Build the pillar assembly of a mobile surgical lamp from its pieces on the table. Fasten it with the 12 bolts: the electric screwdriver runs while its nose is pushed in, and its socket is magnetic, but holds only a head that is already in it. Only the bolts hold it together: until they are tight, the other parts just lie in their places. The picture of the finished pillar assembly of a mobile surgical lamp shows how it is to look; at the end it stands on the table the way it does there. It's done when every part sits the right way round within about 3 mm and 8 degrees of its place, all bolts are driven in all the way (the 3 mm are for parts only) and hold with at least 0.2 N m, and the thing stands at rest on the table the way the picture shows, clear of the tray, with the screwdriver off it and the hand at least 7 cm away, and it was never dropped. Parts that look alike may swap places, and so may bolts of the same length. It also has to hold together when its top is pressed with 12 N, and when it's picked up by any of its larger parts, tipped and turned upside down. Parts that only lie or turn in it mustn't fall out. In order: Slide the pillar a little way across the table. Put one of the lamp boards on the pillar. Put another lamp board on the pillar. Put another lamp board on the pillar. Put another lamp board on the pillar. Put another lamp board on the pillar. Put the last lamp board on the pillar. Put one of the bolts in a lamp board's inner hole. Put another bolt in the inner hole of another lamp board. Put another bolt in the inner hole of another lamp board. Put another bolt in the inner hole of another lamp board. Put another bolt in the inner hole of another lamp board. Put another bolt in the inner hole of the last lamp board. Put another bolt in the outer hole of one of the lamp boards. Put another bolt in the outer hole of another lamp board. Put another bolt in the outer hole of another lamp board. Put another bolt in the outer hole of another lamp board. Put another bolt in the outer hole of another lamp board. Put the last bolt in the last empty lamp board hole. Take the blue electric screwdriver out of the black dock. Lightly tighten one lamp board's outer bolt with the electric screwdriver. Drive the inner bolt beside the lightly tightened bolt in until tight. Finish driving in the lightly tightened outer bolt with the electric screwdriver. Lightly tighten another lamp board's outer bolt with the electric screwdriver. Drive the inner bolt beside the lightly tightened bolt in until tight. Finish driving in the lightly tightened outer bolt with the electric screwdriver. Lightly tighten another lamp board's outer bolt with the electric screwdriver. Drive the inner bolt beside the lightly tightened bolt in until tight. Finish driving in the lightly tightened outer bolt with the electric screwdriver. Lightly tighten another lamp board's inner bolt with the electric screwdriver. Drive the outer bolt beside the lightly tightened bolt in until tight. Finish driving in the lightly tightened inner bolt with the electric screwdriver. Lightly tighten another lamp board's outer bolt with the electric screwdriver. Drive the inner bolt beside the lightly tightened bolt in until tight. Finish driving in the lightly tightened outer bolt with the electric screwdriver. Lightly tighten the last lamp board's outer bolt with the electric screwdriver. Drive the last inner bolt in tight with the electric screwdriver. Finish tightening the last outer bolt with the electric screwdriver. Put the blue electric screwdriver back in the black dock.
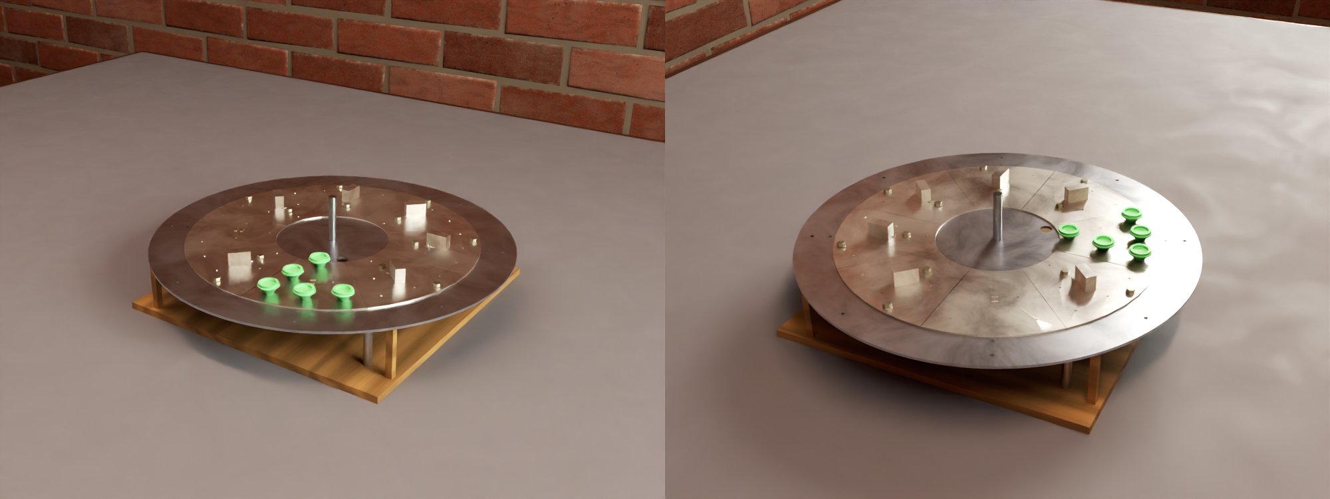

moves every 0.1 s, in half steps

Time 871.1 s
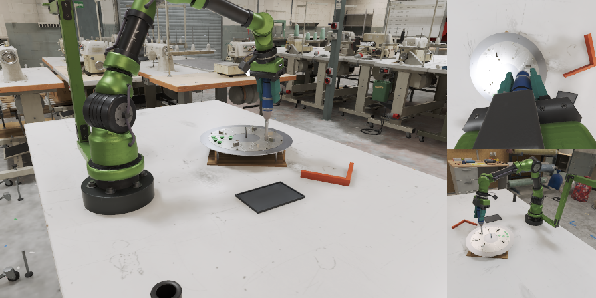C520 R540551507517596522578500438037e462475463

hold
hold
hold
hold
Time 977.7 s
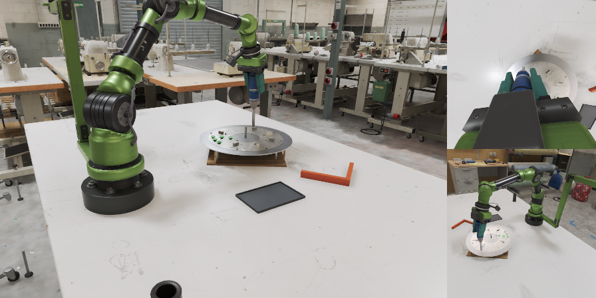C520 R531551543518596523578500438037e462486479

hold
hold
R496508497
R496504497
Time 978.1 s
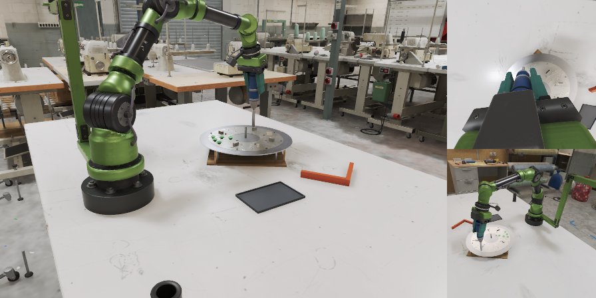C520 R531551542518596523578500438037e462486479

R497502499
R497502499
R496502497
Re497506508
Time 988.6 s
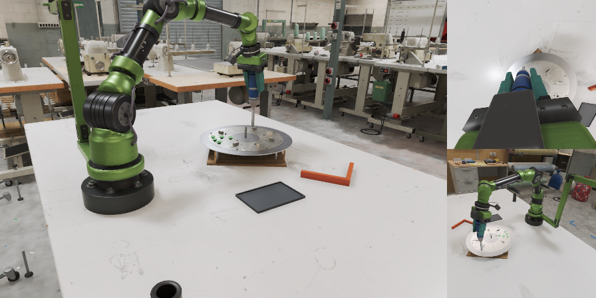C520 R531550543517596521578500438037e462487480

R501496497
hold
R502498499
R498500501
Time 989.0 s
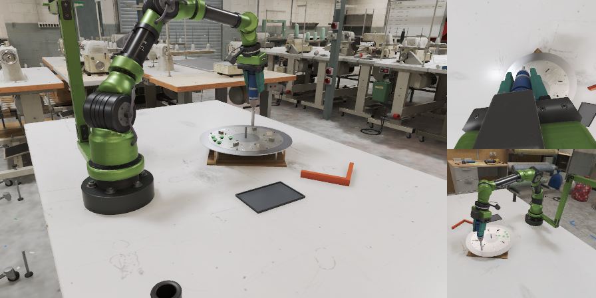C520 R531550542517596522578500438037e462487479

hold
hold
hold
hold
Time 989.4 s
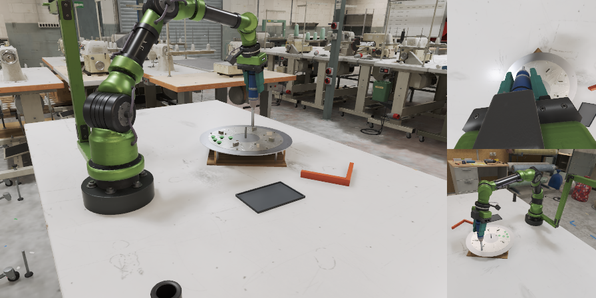C520 R531550542517596522578500438037e462487480

hold
hold
hold
hold
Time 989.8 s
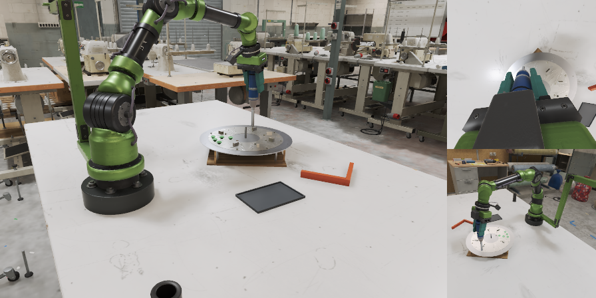C520 R531550542517596522578500438037e462487480

hold
hold
hold
hold
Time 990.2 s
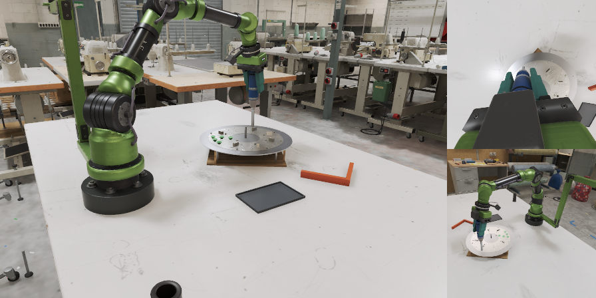C520 R531550542517596522578500438037e462487480

hold
hold
R502498499
hold
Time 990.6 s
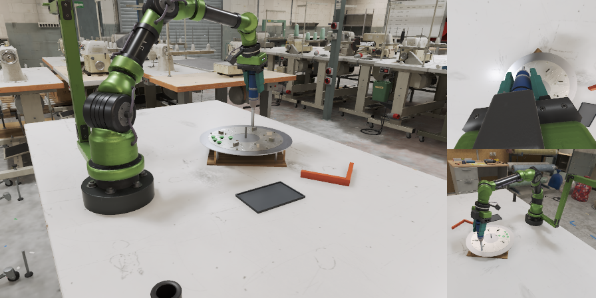C520 R531550542517596522578500438037e462487480

hold
hold
R500500500
R500502500
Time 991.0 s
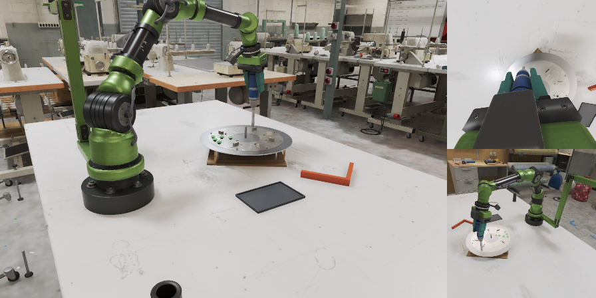C520 R531550542517596522578500438037e462487480

R499504498
R499508498
R499512498
R500514500
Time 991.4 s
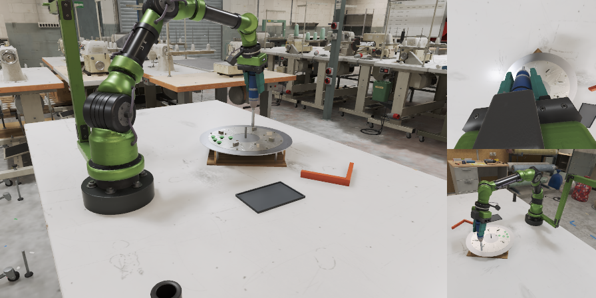C520 R531550542517596522578500438037e462486479

hold
R497512499
hold
hold
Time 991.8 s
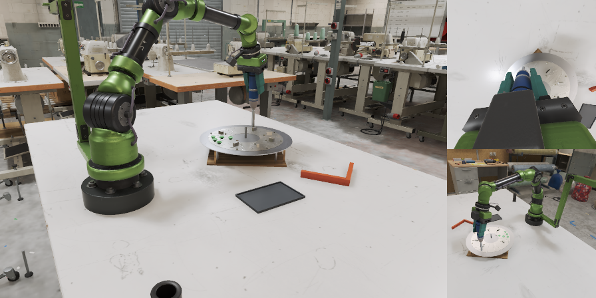C520 R531551542518596522578500438037e462486479

hold
hold
hold
hold
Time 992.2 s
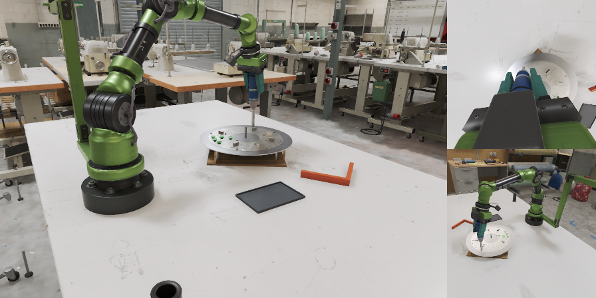C520 R531551542518596522578500438037e462486479

hold
hold
hold
hold
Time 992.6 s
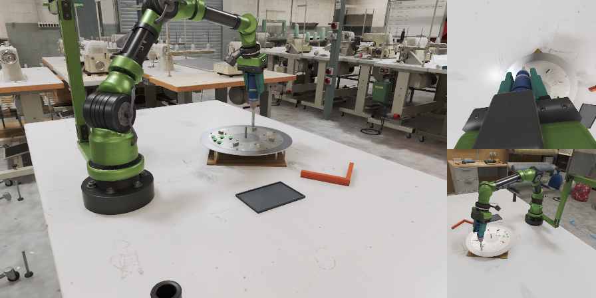C520 R531551542518596522578500438037e462486479

R499508498
R499504498
R499502498
R499502498
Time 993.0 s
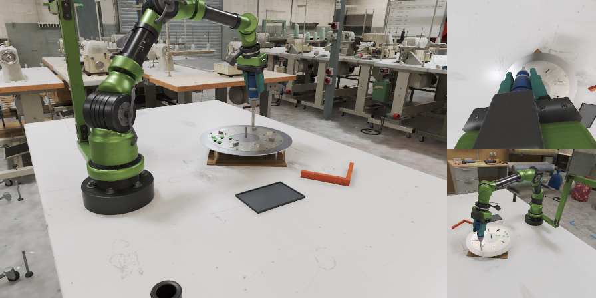C520 R531550542518596522578500438037e462486479

R500502500
hold
hold
hold
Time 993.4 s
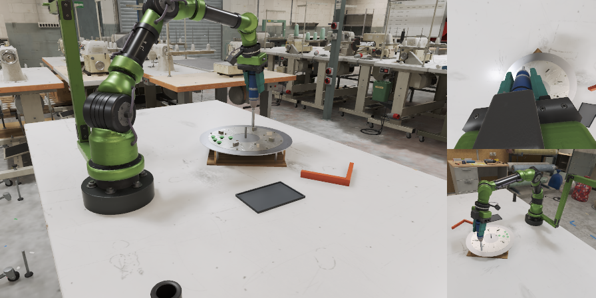C520 R531550542517596522578500438037e462486479

hold
hold
hold
hold
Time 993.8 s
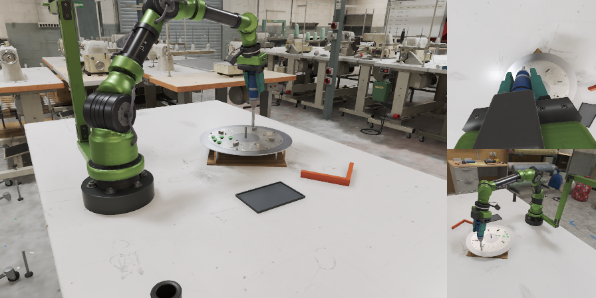C520 R531550542517596522578500438037e462486479

hold
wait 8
R500506500
R498508501
R498510501
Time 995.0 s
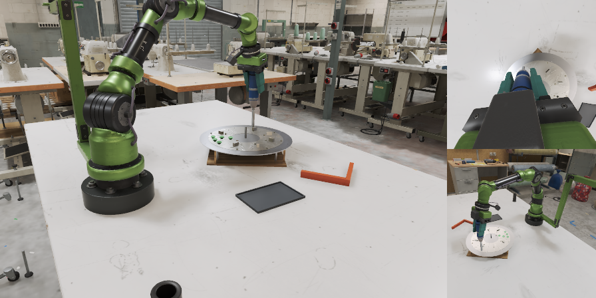C520 R531550542518596522578500438037e462487479

R500514500
R500514500
R500514500
hold
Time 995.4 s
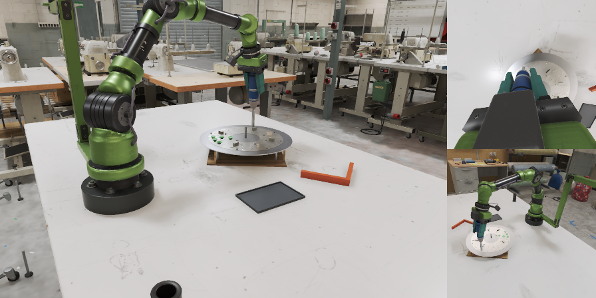C520 R531551542517596522578500438037e462487480

hold
hold
hold
hold
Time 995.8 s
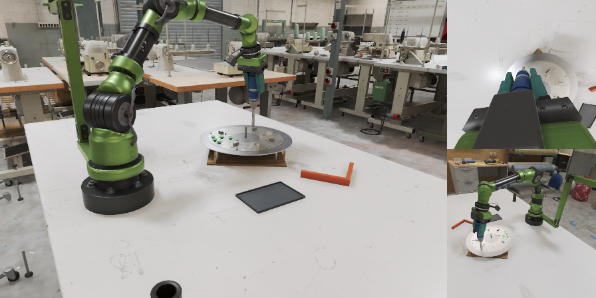C520 R531551542517596522578500438037e462487480

hold
R500510500
R499504498
R499500498
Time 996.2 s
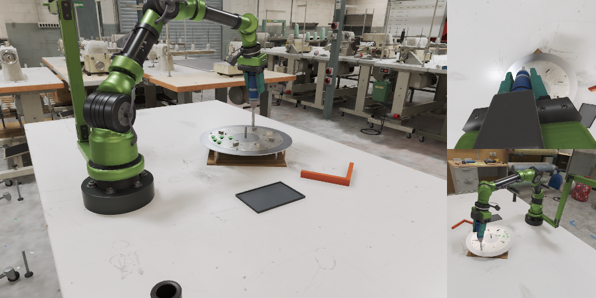C520 R531550542517596522578500438037e462487479

R499500498
R500502500
R500502500
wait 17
R498502501
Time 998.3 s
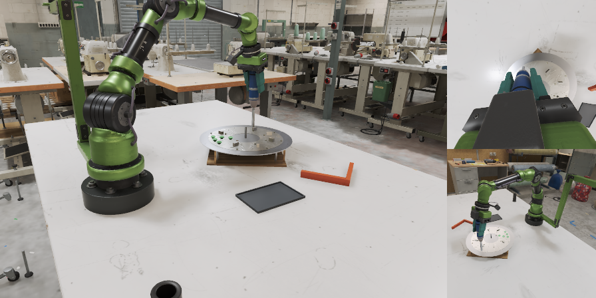C520 R531550542517596522578500438037e462487479

R498500501
R497498499
hold
R499496498
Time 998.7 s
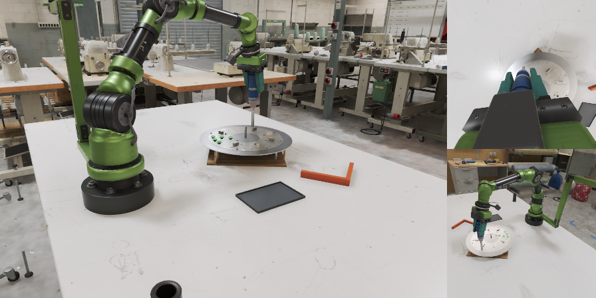C520 R531550542517596521578500438037e462486479

R502496499
R503496501
R502498504
hold
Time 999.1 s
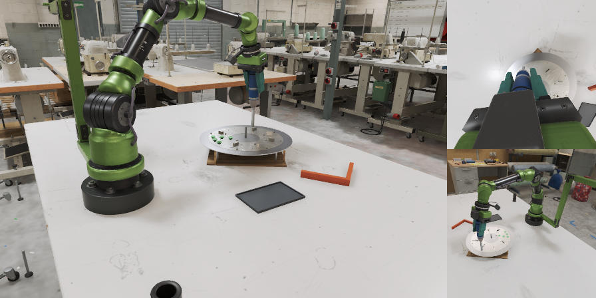C520 R531550543517596522578500438037e462487480

R498496501
R497496499
hold
R501498497
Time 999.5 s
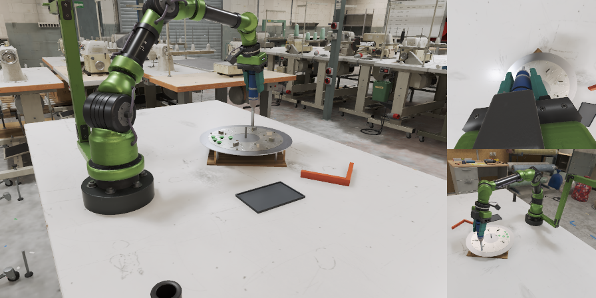C520 R531550543517596522578500438037e462487479

hold
hold
R500500500
hold
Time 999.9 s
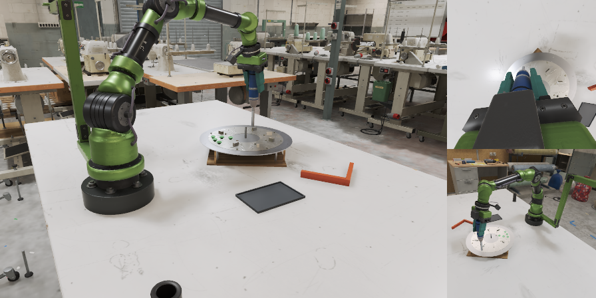C520 R531550542517596522578500438037e462486479

hold
hold
hold
hold
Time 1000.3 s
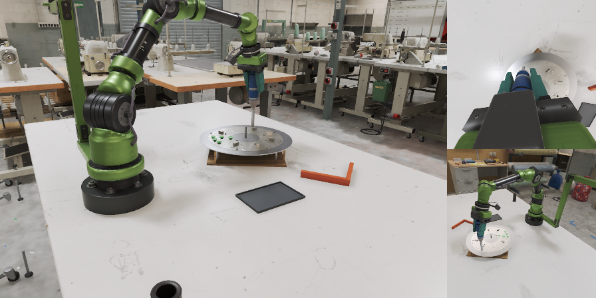C520 R531550542517596522578500438037e462487479

hold
hold
hold
hold
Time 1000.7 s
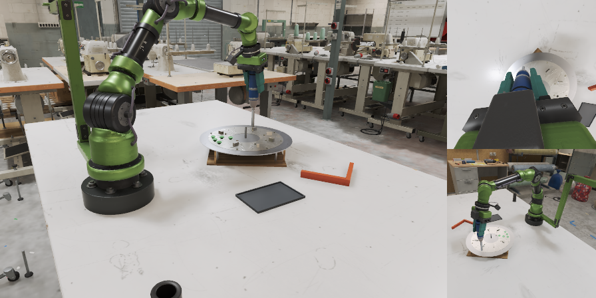C520 R531550542517596522578500438037e462487479

hold
hold
hold
hold
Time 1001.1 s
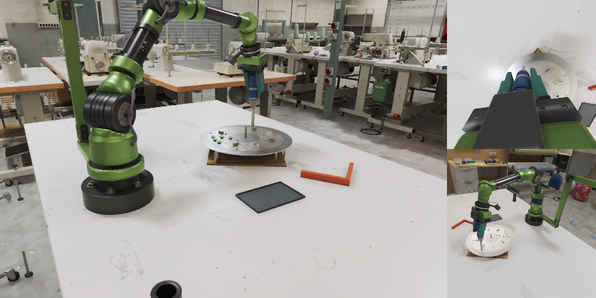C520 R531550542517596522578500438037e462487479

hold
hold
R501498502
hold
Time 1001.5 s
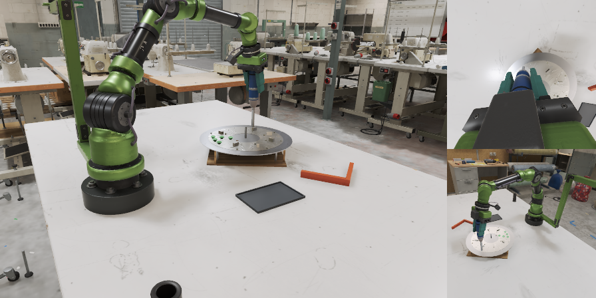C520 R531550543517596522578500438037e462487479

hold
R500500500
R499502498
R497506499
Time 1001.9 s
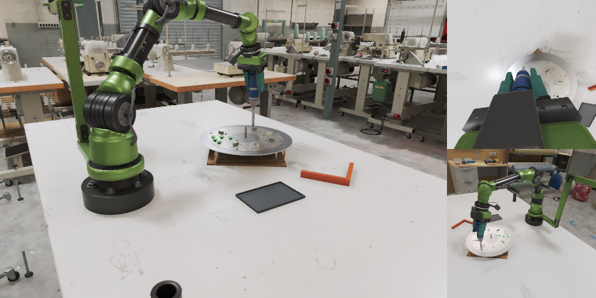C520 R531550543517596522578500438037e462487479

R498510501
R498512501
R500514500
hold
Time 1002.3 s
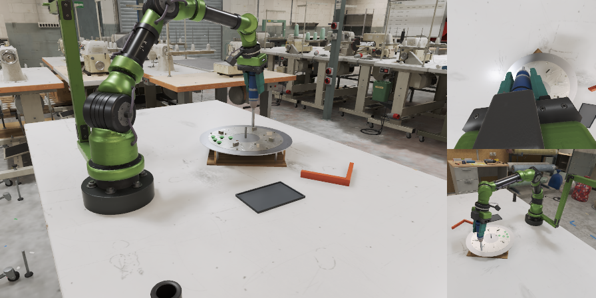C520 R531551543518596522578500438037e462487479

R500512500
hold
hold
hold
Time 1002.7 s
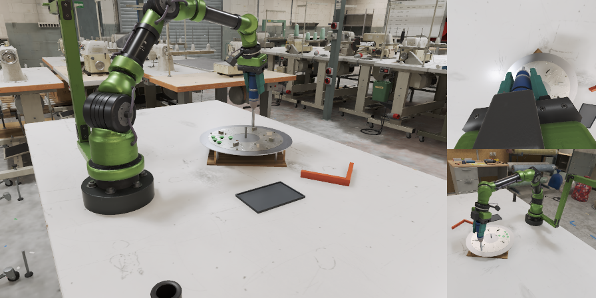C520 R531551543517596522578500438037e462487480

hold
hold
hold
hold
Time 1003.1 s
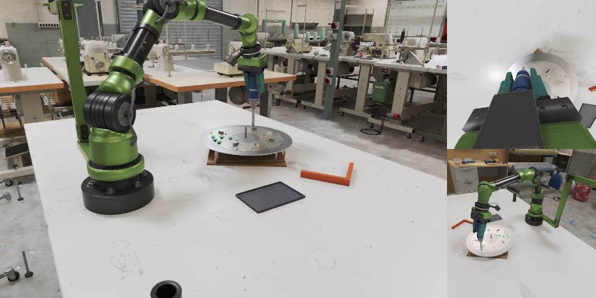C520 R531551543517596522578500438037e462487479

hold
hold
hold
R498508501
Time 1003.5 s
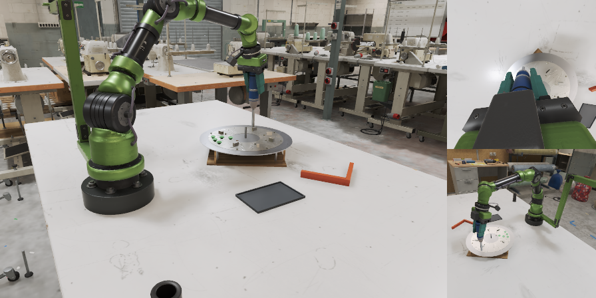C520 R531551543517596522578500438037e462487480

R498504501
R500502500
R500502500
R500502500
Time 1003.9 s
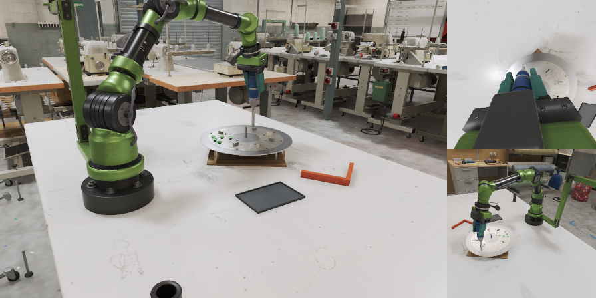C520 R531550543517596522578500438037e462487479

hold
hold
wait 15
R499504498
R499502498
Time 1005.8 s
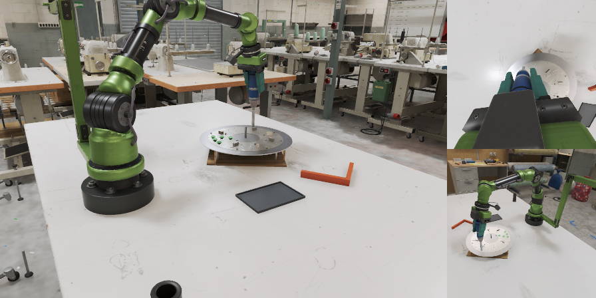C520 R531550543517596522578500438037e462487479

R499500498
R499498498
R499496498
R499496498
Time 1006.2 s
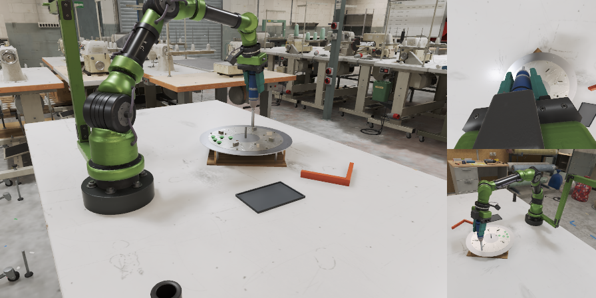C520 R531550542517596522578500438037e462486479

hold
R503498501
R501498502
hold
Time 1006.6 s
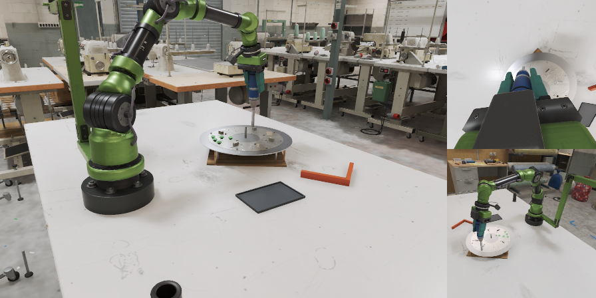C520 R531550542517596522578500438037e463487479

R498498501
R497498499
hold
R502498499
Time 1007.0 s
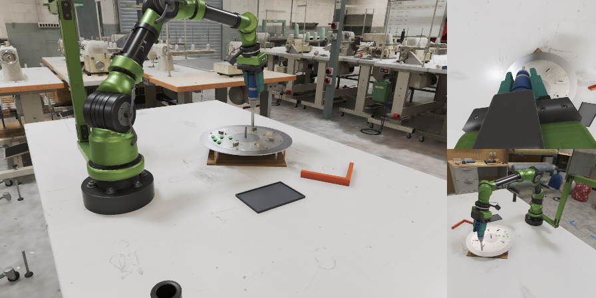C520 R531550542517596522578500438037e462486479

hold
hold
hold
hold
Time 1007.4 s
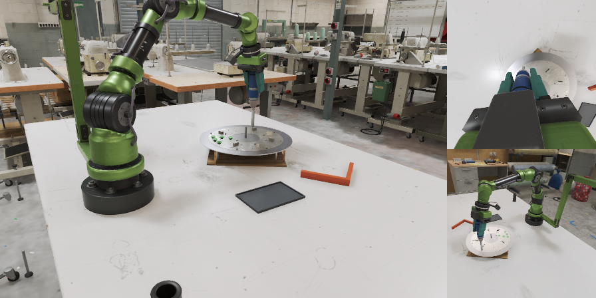C520 R531550542517596522578500438037e462486479

hold
hold
hold
hold
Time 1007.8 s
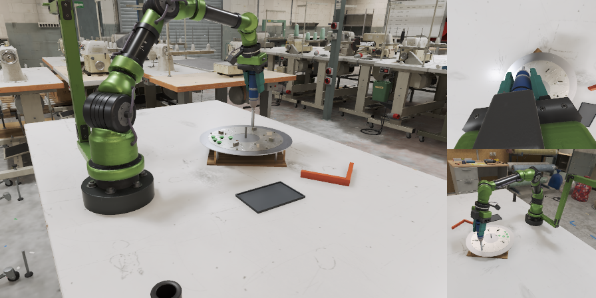C520 R531550542517596522578500438037e462486479

hold
hold
hold
hold
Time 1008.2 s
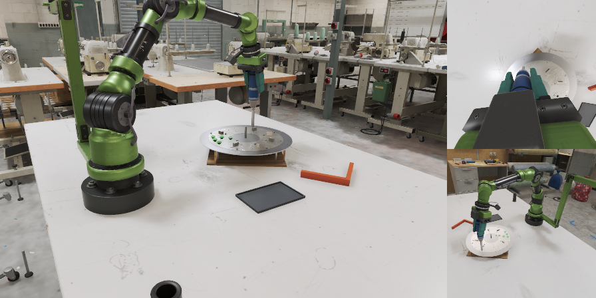C520 R531550542517596522578500438037e462486479

hold
hold
hold
hold
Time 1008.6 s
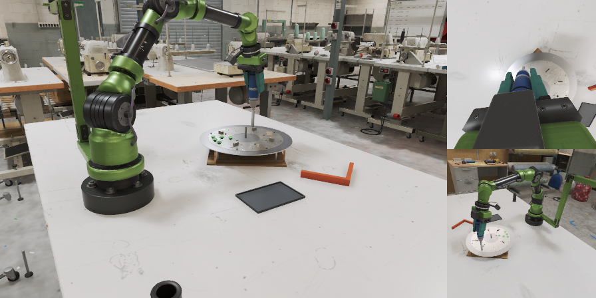C520 R531550542517596522578500438037e462486479

hold
hold
hold
hold
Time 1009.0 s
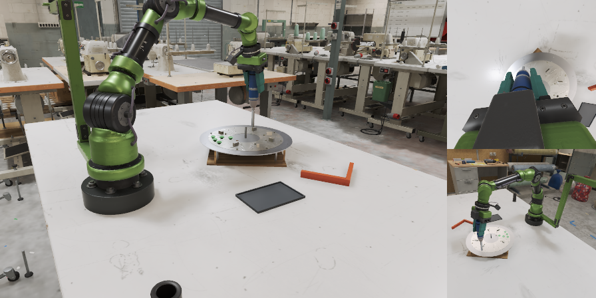C520 R531550542517596522578500438037e462486479

hold
hold
hold
hold
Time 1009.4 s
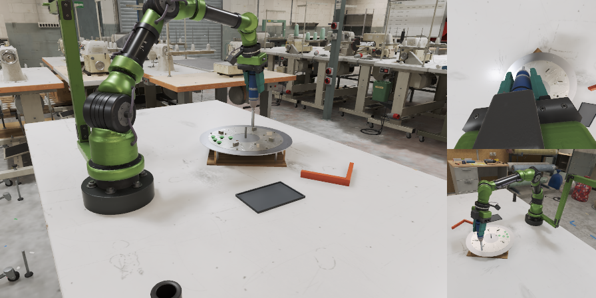C520 R531550542517596522578500438037e462486479

hold
hold
hold
hold
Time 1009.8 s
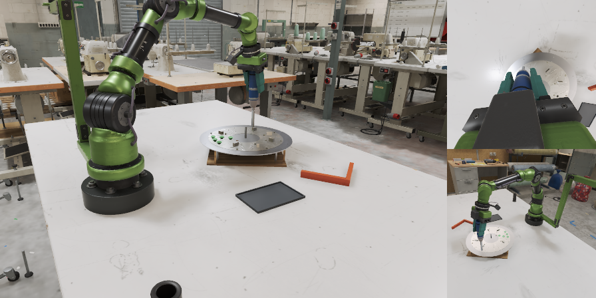C520 R531550542517596522578500438037e462486479

hold
hold
R498500501
hold
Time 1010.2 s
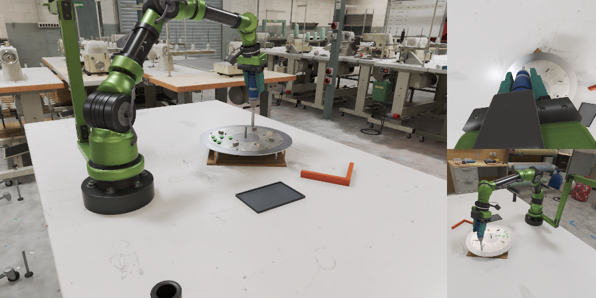C520 R531550542517596522578500438037e462486479

hold
R500498500
hold
hold
